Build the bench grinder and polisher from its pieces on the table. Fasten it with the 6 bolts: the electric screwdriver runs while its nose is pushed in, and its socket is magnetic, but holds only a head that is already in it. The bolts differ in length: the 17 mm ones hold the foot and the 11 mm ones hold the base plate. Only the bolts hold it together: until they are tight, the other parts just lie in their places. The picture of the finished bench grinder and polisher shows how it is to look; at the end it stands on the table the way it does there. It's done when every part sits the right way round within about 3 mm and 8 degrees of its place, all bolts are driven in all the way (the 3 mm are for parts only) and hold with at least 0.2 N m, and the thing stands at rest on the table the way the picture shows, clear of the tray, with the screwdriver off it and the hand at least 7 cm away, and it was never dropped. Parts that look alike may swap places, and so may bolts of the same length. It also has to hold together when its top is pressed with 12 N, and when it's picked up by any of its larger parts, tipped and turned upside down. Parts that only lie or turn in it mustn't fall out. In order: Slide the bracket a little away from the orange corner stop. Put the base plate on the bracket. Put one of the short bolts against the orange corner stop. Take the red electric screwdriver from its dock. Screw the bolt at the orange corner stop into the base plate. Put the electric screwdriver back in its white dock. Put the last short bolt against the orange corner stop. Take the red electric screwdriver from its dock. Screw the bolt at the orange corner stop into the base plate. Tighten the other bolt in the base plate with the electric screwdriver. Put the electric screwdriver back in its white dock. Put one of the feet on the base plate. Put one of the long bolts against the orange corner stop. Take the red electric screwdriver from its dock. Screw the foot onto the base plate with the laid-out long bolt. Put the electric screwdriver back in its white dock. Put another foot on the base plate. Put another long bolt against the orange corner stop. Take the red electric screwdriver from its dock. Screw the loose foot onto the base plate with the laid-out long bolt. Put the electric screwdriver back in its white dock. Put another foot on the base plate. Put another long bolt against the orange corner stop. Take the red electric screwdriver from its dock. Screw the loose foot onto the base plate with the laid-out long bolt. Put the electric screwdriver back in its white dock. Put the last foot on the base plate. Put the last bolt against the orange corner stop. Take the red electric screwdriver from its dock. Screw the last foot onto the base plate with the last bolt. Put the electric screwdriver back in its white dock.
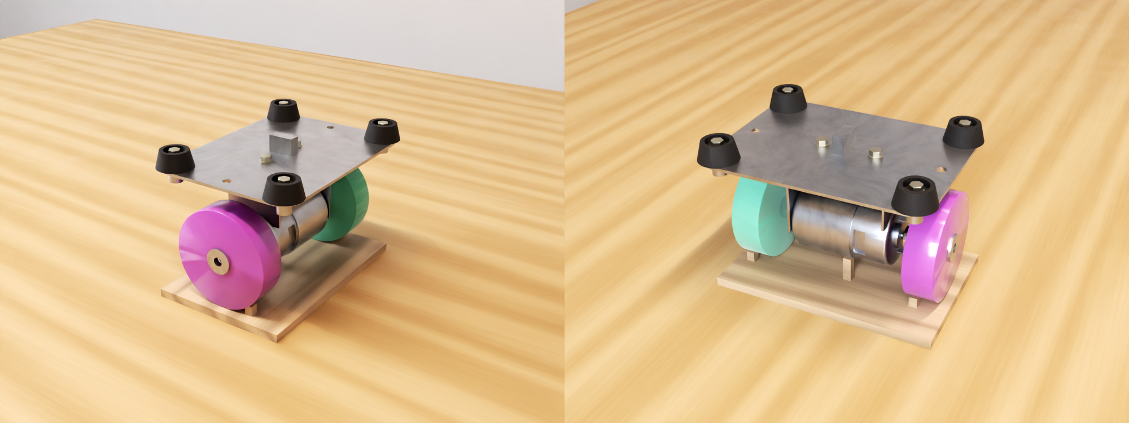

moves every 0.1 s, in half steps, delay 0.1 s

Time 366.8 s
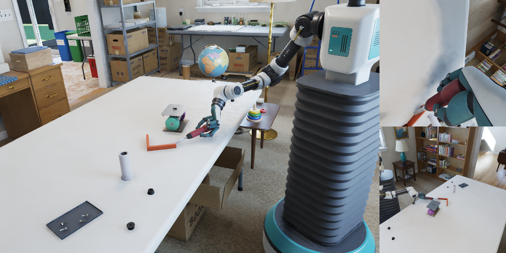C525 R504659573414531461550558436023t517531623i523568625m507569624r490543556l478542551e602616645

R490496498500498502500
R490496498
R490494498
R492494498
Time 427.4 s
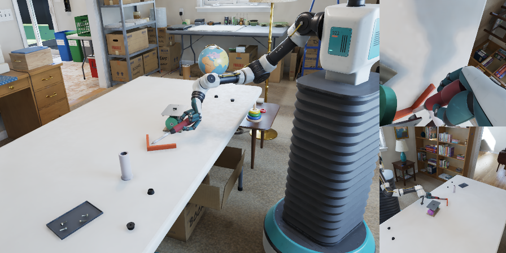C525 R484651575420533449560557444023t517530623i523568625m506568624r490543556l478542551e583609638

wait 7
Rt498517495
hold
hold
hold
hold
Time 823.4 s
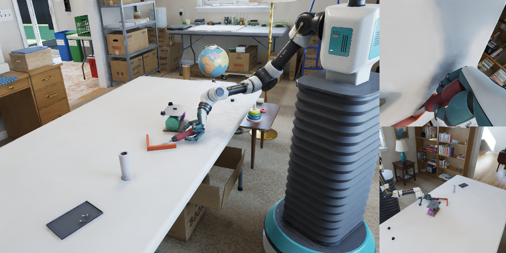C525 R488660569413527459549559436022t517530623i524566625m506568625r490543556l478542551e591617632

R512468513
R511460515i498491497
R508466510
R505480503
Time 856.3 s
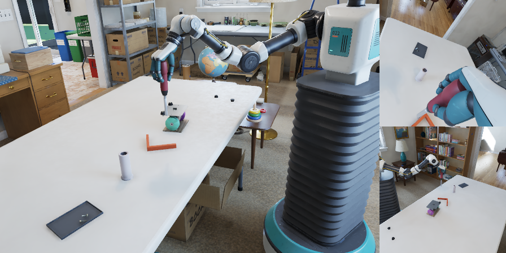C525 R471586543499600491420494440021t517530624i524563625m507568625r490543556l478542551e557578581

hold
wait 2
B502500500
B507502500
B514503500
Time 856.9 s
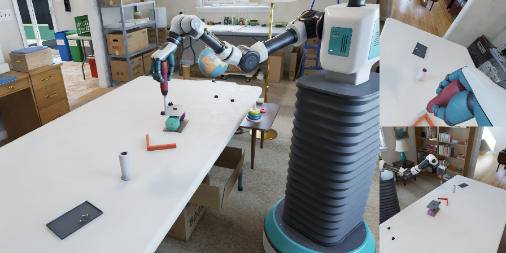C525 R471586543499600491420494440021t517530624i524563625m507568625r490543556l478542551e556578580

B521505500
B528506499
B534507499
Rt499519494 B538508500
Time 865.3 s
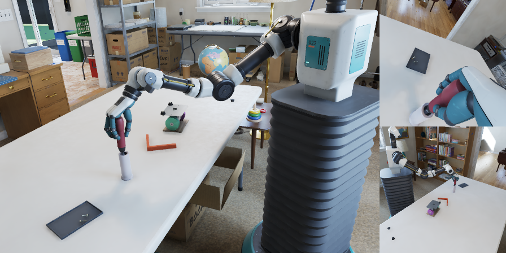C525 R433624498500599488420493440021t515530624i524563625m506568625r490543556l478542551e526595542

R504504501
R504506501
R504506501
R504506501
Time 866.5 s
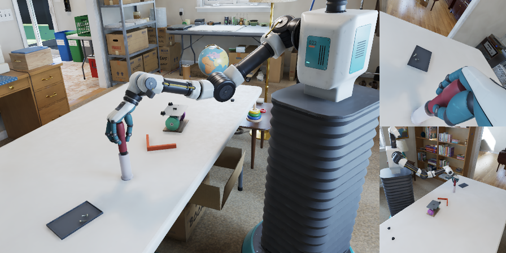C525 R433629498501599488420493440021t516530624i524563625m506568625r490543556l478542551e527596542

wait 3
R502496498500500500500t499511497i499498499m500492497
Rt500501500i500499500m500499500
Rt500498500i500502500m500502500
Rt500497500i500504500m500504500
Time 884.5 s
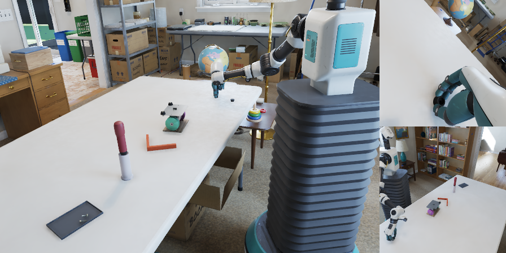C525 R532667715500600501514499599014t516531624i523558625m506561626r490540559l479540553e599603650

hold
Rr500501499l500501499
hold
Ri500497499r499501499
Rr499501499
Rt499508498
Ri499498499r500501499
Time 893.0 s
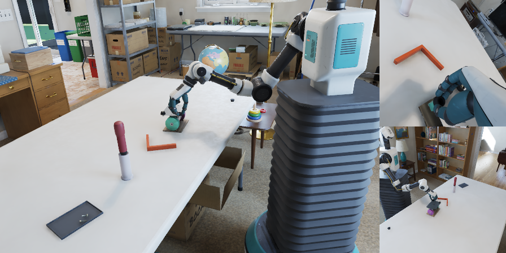C525 R481644593499600500407499463014t515530624i523558625m506561625r490543556l478542551e578620599

hold
Ri500498499m500494498
hold
Ri500498500
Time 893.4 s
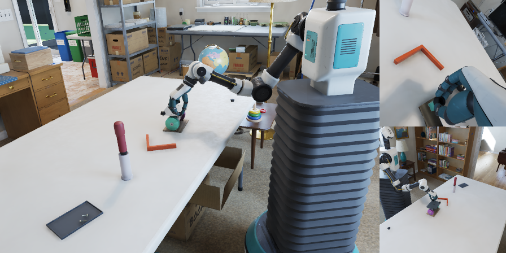C525 R481643593499600500407499463011t515532624i523557624m506561625r490543556l478542551e578619599

hold
hold
Rt500504499i500499500m500497499
Rt500501500i500500499m500499500
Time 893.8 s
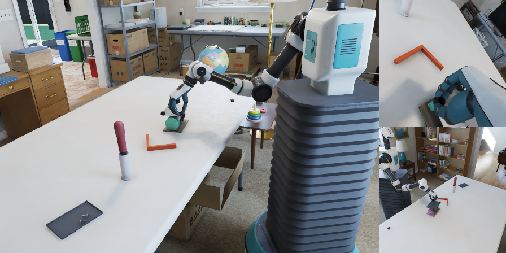C525 R481643593499600500407499463011t515532624i523556625m506561625r490543556l478542551e578619599

Rt500498500i500502500m500502500
Rt500497500i500504500m500503500
Ri500503500m500503500
Rt500499500i500503500m500503500r500500501
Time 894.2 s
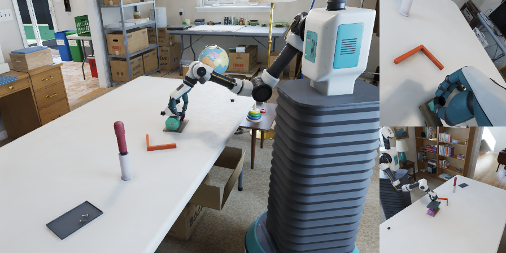C525 R481644593499600500407499463017t515529624i524560625m506563626r490543556l478542551e578620599

Rt500498500i500506501m500504500r500499502l500499501
Rm500503500r500498506l500498505
Rr500499504l500499504
Ri500502500r500499506l500499502
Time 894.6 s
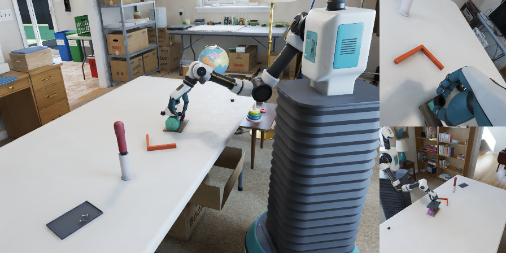C525 R481643593499600500407499463023t515528624i524565625m506567626r490541560l478540555e578619599

Rt500496501i500504500m500503500r500499505l501499504
Ri500504500
Rl500500503
Rr500500501
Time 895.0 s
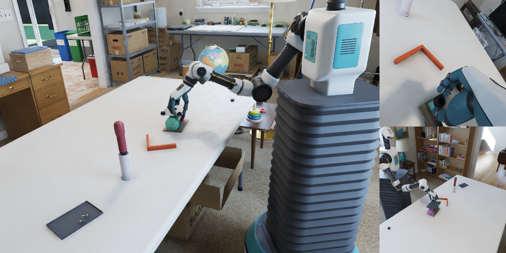C525 R481643593499600500407499463031t514524625i524570625m506570626r490540566l479539560e578619599

Rl500500501
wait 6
R502492498
R502484498
R500472498
R500464498
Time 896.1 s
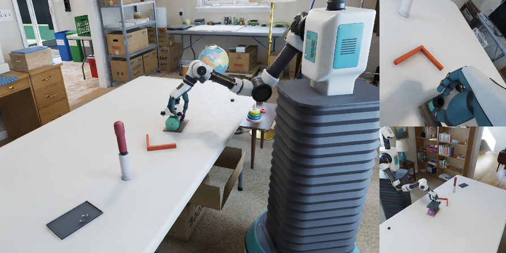C525 R481641593499600500407499463031t514524625i524570625m506570626r490540566l479539560e577619599

R502460498
R502458498
R502466498
R502476498
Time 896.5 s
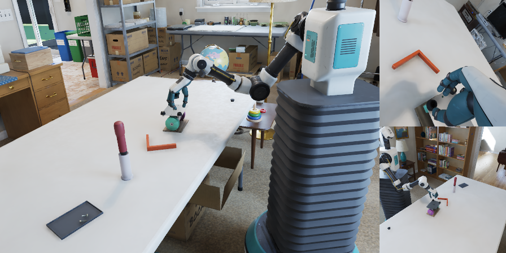C525 R481633593499600500407499463031t514524625i524570625m506570626r490540566l479539560e575617599

R502486498
hold
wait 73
Rt501497500i500505501m500497498
Rt500487501i498516502m499484488
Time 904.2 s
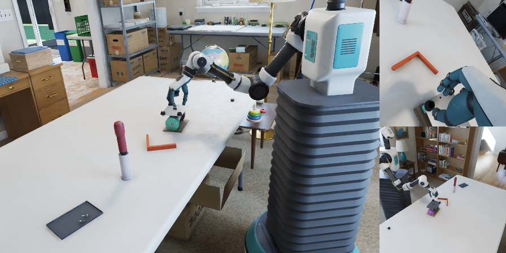C525 R481632593499600500407499463031t514524625i524570626m506570625r490540566l479539560e574617599

Rt500474500i496524501m499474469
Rt501473499i495527498m500479460
Rt500477497i494519496m501494468
Rm501499484
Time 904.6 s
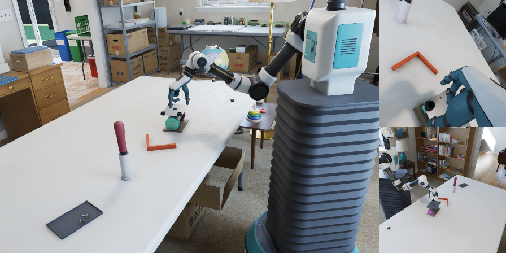C525 R481632593499600500407499463060t515496625i519600626m506543587r490540566l479539560e574617599

Rm500499494
Rt500499500m500499496
hold
hold
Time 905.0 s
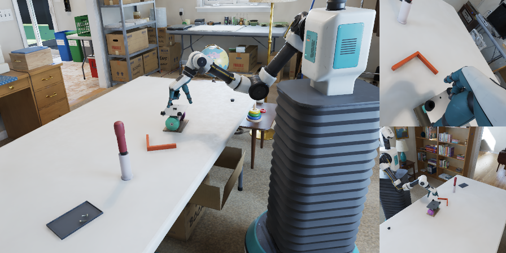C525 R481632593499600500407499463069t515488623i516601625m506543576r490540566l479539560e574617599

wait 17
Rt500505501i499498500
R502492498t500513501i499489500
R502486498t500514501
R500470498i500494498
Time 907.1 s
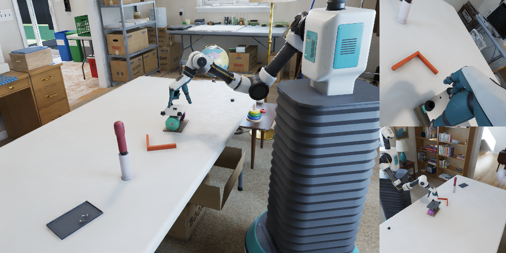C525 R481632593499600500407499463055t515498625i515592627m506543575r490540566l479539560e574617599

R498456498t500505497i500492487
R496438497t501508491i501489482
R498422498t501512483i501491485
R500408498i502491494
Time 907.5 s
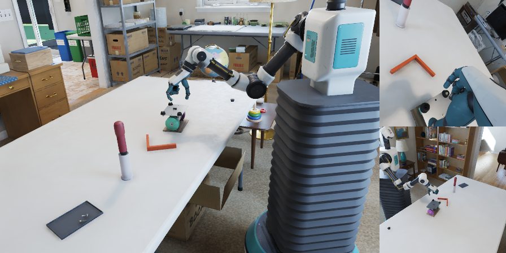C525 R480622593499600500407499463036t516510619i516579611m506543575r490540566l479539560e569613599

R502404498t500510491i501490499
R504412499t501510497i502488500
R504426499t501511499i501489500
R504444499t501508500i500495500
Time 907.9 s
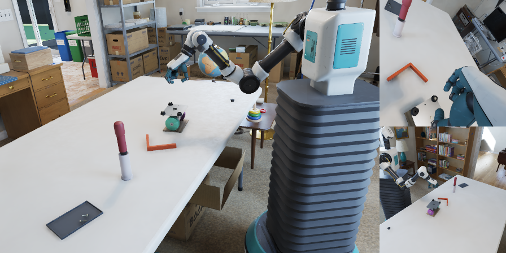C525 R480604593499600500407499463017t517523607i518566608m506543575r490540566l479539560e561606599

R506462499t501506500i500496500
R504478499t500506500
Rt500496499i501496499m500500499
R503496496t500499498i501494497m500500497r500500497l500500498
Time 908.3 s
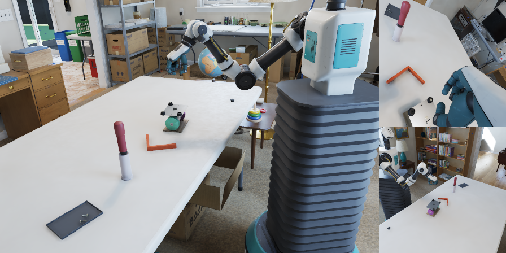C525 R481597594499600500407499463005t517532607i518561608m506543575r490540566l479539560e559604599

Rt500503497i501493496m500500497
Rm500500497r500500497l501500497
Rt500505499i500497499m500500497r500500497
Rt500500502i499506503m500500502r500500502l500500502 B503503502
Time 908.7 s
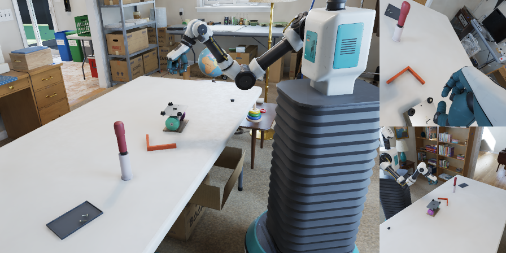C525 R481597593499600500407499463000t517533604i519554604m506543571r490540563l479539557e559604599

Rm500500502r500500502l500500502 B509511506
Rt500499502m500500502r500500502 B517521512
Rm500500502r500500502l500500501 B525531518
B532539522
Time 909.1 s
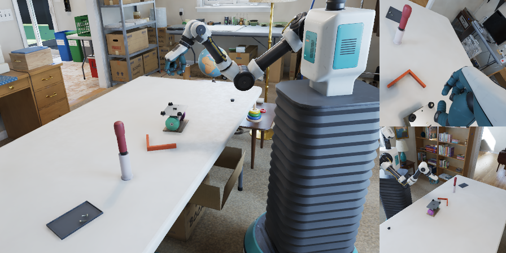C525 R476597584499600500408499461003t517533606i518560607m506543572r490540564l479539558e551604586

Rm500501502 B537545525
B539548527
B539548528
B537545526
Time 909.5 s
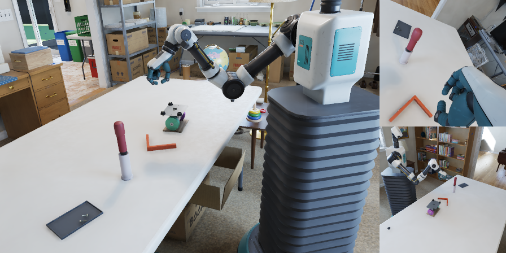C525 R460597549499600500411500454004t517533606i518560607m506544574r490540566l479539559e535604558

B533540523
B527533519
B520524514
B511513508
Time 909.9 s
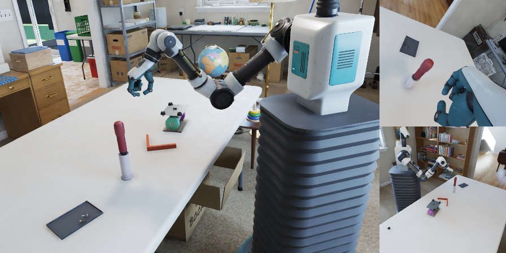C525 R449597520499600500415500448004t517533606i518560607m506544575r490540566l479539559e524604538

B505506504
B507506505
B515513509
B525521514
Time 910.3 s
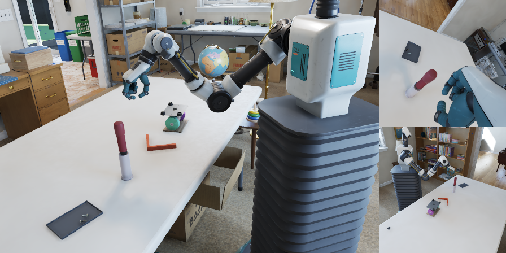C525 R447597515499600499416499446004t517533606i518560607m506544575r490540566l479539559e521604531

B532528518
B537533522
B541536524
B542537525
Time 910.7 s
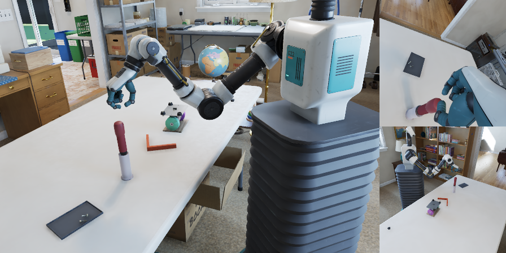C525 R435597486499600500419500441004t517533606i518560607m506544575r490540566l479539559e508604507

B542537525
B539534524
B535531521
B529526517
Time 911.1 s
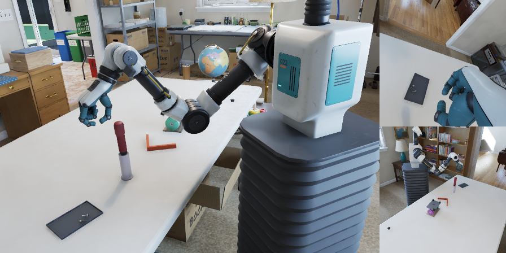C525 R424597454499600500423500436004t517533606i518560607m506544575r490540566l479539559e496604481

B522519513
B514512508
B506505504
B505503503
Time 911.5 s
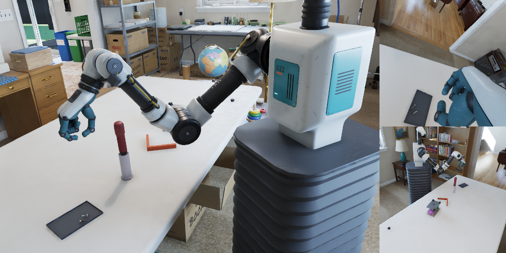C525 R420597438499600500426500433004t517533606i518560607m506544575r490540566l479539559e492604471

B512506506
B520511510
B528516514
B535521518
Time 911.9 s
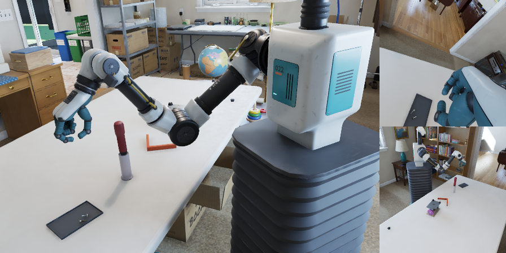C525 R417597431499600499427499432004t517533606i518560607m506544575r490540566l479539559e486604460

B539524520
B541525522
B543526523
B543525522
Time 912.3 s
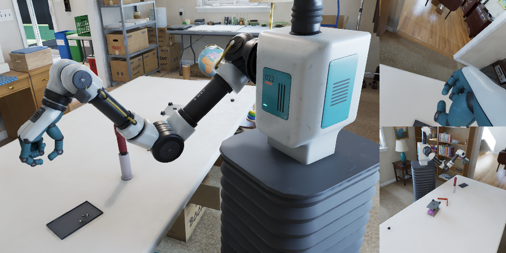C525 R407597401499600500432499427004t517533606i518560607m506544575r490540566l479539559e474604436

B542524521
B538523520
B533520518
B528516515
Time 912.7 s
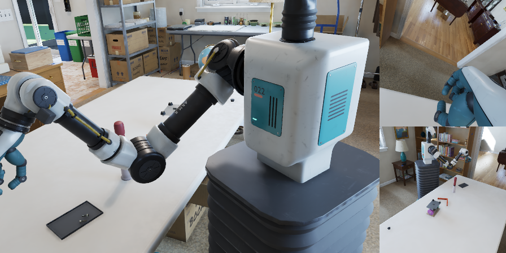C525 R400598374500600500436500423004t517533606i518560607m506544575r490540566l479539559e465604414

B521512511
B512507506
hold
hold
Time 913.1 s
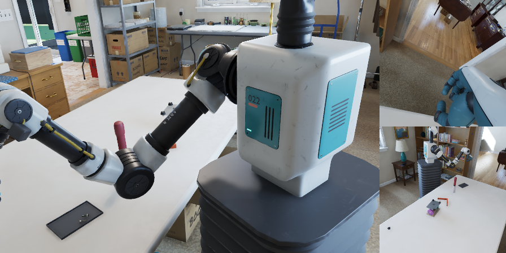C525 R397597361499600500439500421004t517533606i518560607m506544575r490540566l479539559e462604406

hold
hold
hold
hold
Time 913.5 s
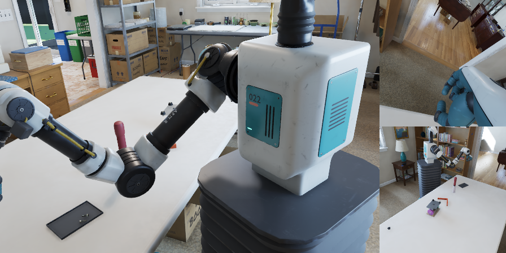C525 R397597363499600500438499421004t517533606i518560607m506544575r490540566l479539559e462604406

hold
hold
hold
hold
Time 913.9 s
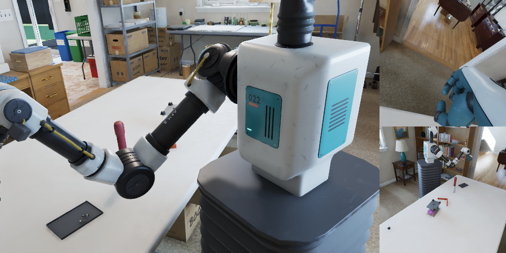C525 R397597362499600500438499421004t517533606i518560607m506544575r490540566l479539559e462604406

hold
hold
R502502500502498500500
R501510506504494501500
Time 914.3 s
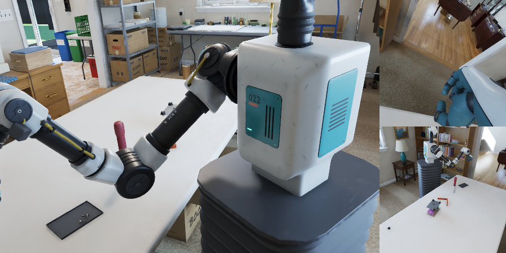C525 R397598362499600500439500421004t517533606i518560607m506544575r490540566l479539559e462604406

R499528516506486499500
R499546526509478498500
R497562536511472496500
R497574544513466497500
